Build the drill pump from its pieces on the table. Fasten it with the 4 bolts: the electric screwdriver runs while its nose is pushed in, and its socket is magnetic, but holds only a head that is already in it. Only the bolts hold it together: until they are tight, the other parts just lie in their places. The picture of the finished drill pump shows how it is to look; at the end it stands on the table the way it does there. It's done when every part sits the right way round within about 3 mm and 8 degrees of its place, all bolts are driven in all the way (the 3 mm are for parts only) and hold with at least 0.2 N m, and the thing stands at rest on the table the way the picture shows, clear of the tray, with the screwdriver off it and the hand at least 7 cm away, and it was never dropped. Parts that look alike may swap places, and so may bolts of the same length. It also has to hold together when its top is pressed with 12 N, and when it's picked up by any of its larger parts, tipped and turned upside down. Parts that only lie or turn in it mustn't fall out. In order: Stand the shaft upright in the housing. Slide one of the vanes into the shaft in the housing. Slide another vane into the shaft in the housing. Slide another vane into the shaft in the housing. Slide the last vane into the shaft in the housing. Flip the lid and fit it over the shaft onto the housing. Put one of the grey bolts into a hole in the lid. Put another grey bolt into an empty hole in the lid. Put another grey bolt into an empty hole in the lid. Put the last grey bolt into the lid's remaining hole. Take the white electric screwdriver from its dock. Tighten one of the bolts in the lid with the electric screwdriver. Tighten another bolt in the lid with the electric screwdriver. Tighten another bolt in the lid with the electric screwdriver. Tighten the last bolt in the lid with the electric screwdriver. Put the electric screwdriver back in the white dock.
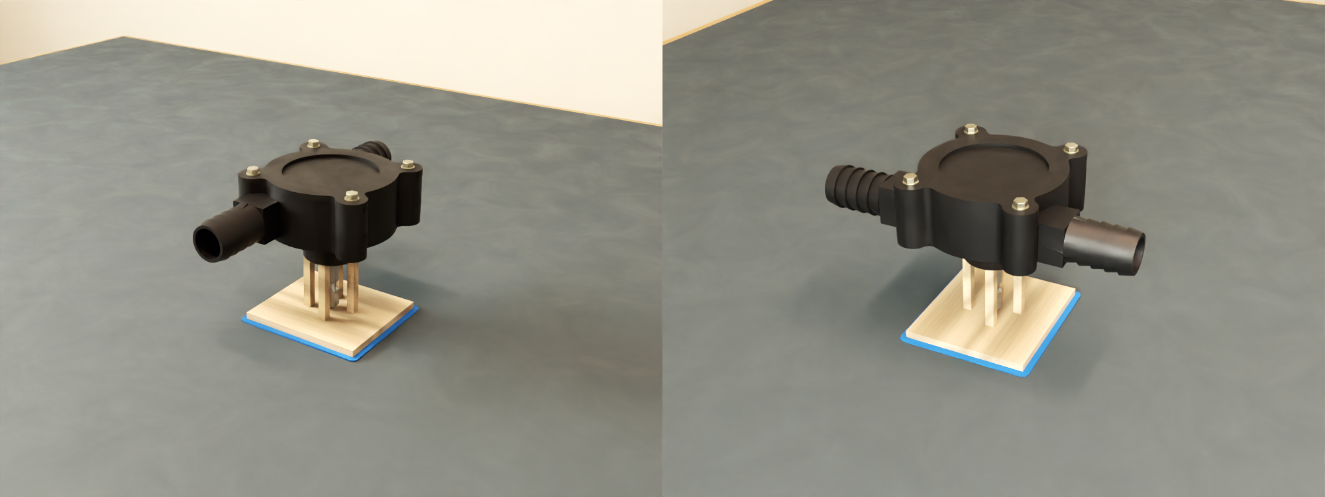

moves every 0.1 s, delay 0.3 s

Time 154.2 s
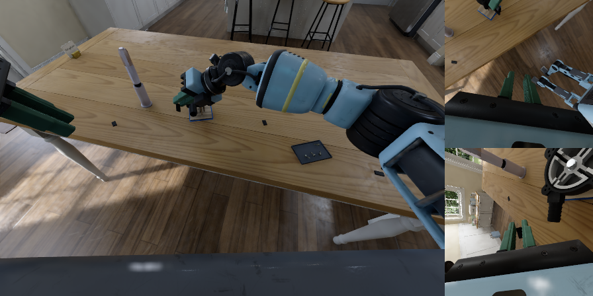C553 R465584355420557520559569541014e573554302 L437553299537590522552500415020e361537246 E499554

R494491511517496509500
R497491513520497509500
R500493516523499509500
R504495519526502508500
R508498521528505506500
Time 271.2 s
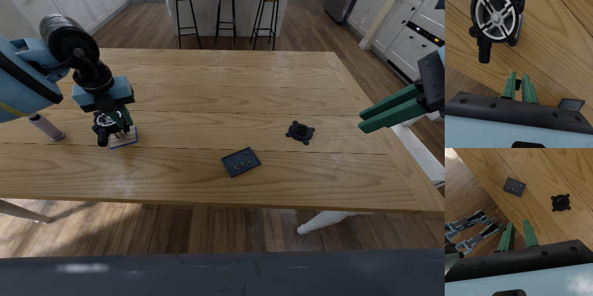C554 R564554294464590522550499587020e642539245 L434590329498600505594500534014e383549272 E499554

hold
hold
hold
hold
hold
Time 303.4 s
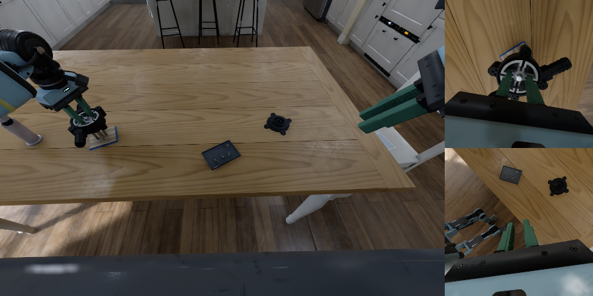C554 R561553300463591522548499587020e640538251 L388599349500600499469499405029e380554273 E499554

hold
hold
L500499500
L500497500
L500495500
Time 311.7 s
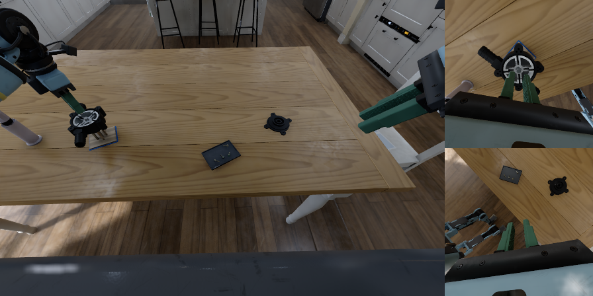C554 R561553300463591522548499587020e640538251 L389590348500600500587500450018e380553273 E499554

L500505500500497500500
L500502500
hold
hold
hold
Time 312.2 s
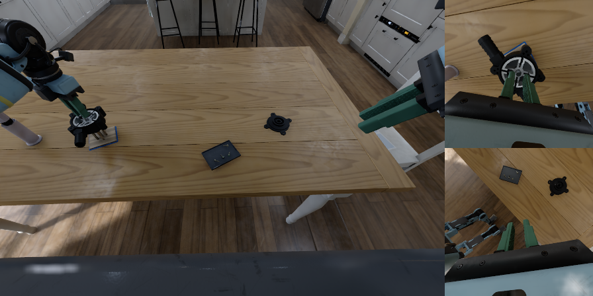C554 R561553300463591522548499587020e640538251 L389594348500600500595500468018e380555273 E499554

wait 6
L500501500
hold
hold
hold
hold
hold
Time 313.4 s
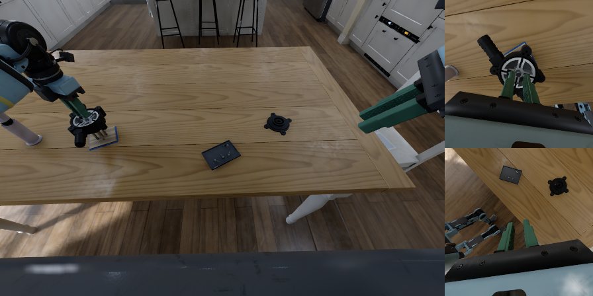C554 R561553300463591522548499587020e640538251 L389595348500600500595500468018e380555273 E499554

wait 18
L500502500
L500503500
L500504499
L500505499
L500505500
L500505500
L500505500
L499504500
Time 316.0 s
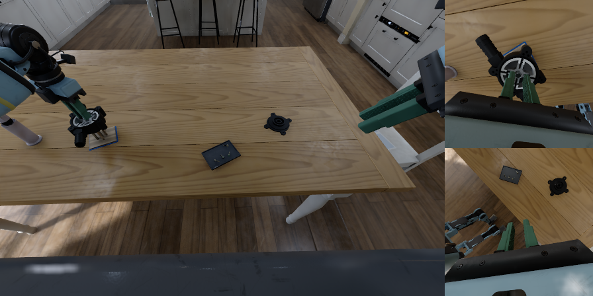C554 R561553300463591522548499587020e640538251 L389597348500600500595500468018e380556273 E499554

L499503500
L500502500
hold
hold
hold
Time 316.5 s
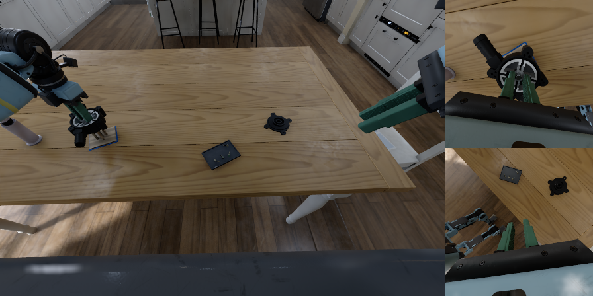C554 R561553300463591522548499587020e640538251 L388599348500600500595500468018e380557272 E499554

hold
hold
L500501500500500500511
hold
L500500500
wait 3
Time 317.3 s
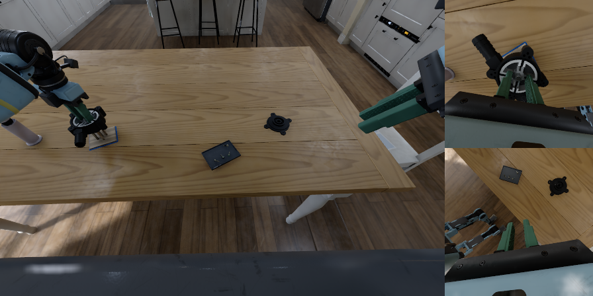C554 R561553300463591522548499587020e640538251 L389599348500600500595500468028e380557272 E499554

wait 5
L500500500500500499494
hold
L500500500
L500499500
L500497500
L500494501
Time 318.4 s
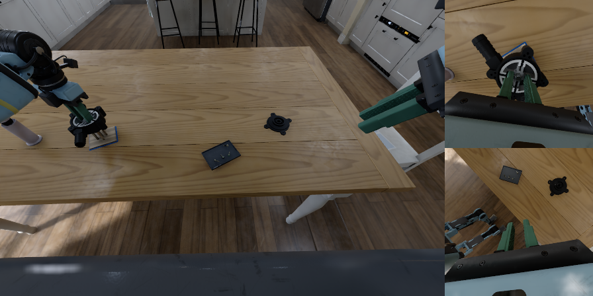C554 R561553300463591522548499587020e640538251 L389599348501600500595499468022e380557272 E499554

L500491501
L500490500
L500491499
L500493500
L500495500
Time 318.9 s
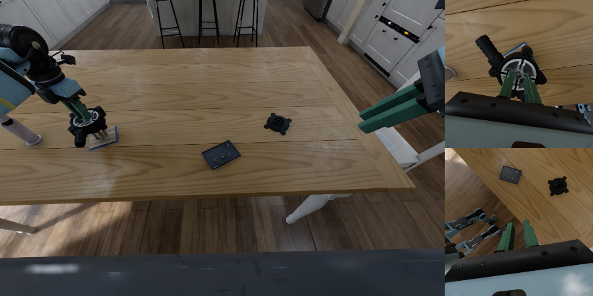C554 R562553300463591522548499587020e640538251 L389596348501600501595499468022e380556273 E499554

L500497500
hold
hold
hold
hold
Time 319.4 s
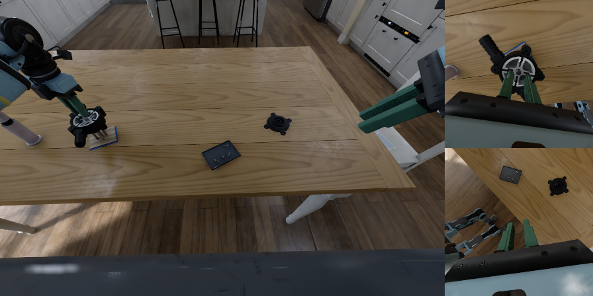C554 R561553300463591522548499587020e640538251 L388593348501600500595499468022e380554273 E499554

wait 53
R500501501 L500499500
R500504505500500499500 L501496499
R499510510499500498540 L503492497501501500500
R499517518498500497540 L507488491502504500500
R498524525497500496540 L513485484503506499500
R497531532497500495540 L520481478504508498500
R496534536497500494540 L525478474506511497500e481493479
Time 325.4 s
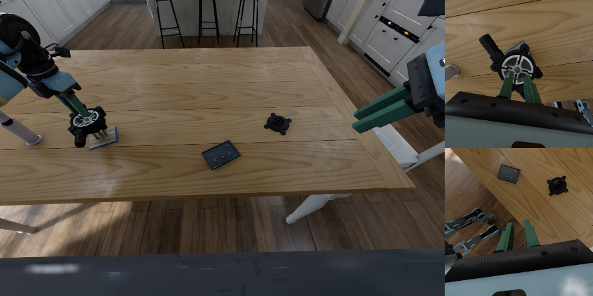C554 R561556303465591521548499588030e639538253 L390590347501600502594500467022e380554273 E499554

R496535538497501493536 L527477471506512496500
R495534539497501493500 L528477469506512495500
R496534539497500494500 L528478468506512495500
R498534537497500494500 L529478469506512495500
R499533536497500493500e476507524 L530477470505513495500
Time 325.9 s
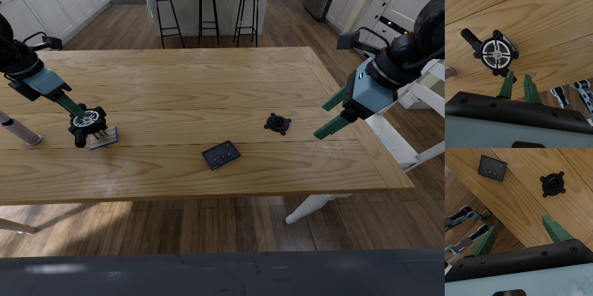C554 R559576324477596514549499587102e628546270 L404578332507599512585500448022e369552260 E499554

R498533537497500493500 L531477470505513495500
R497533539497501494500 L530478470505512494500
R496534539497501494500 L530478469505512493500e494492490
R496534539498500493500 L530478468504513493500
R497533537498500494500 L528478468504513494500
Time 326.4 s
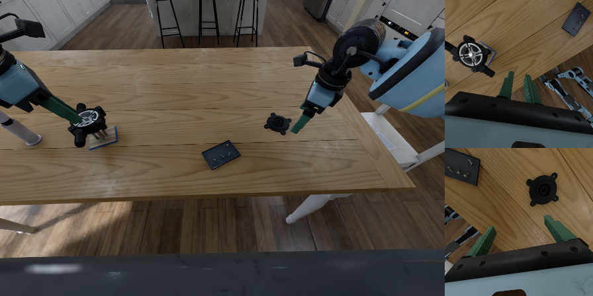C554 R558592342487599507548500588102e617549281 L418567317518596520572501431022e365549254 E499554

R497529533498500495500 L525480473504511494500
R497526526498500495500 L521484478502508495500
R499520518 L514489485501506496500
R500515511500500498500 L508493491501504497500
R501510505 L504497496
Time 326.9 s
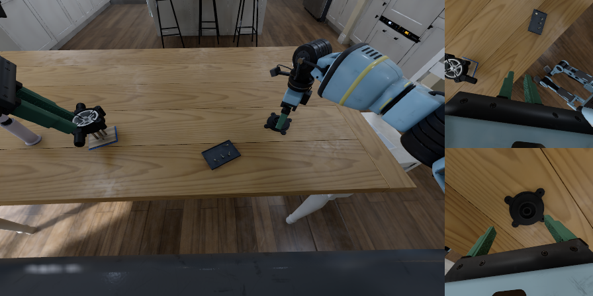C554 R556610362498600501549500587102e596554293 L433555301533592522556500417022e363546250 E499554

R500505502
hold
hold
hold
hold
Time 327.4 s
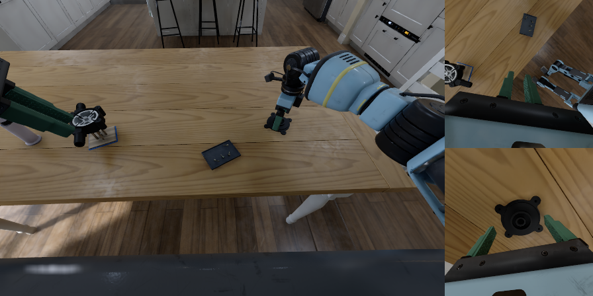C554 R556616366501600500548499587102e587556296 L436553297537590522552500415022e362545250 E499554

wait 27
R500502500
R500504501
R500506501500501500500
R500507501
R500508501
R500508501
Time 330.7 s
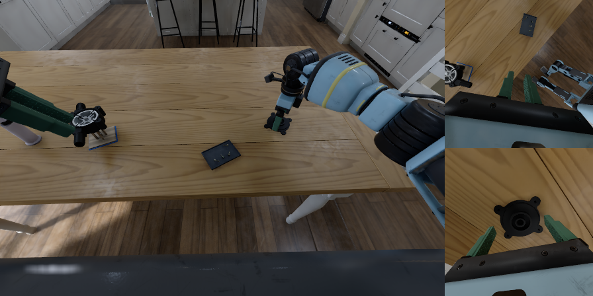C554 R556617366501600500549499587102e587556296 L436553297537590522552500415022e362545250 E499554

R500507501
R500505501
R501503500
hold
hold
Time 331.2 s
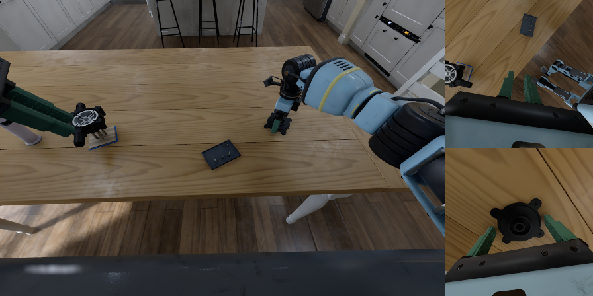C554 R556621366501600500549499587102e585558296 L436553297537590522552500415022e362545250 E499554

hold
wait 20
R500500500500500500460
R500500500500500500460
R500500500500500500460
R500500500500500500490
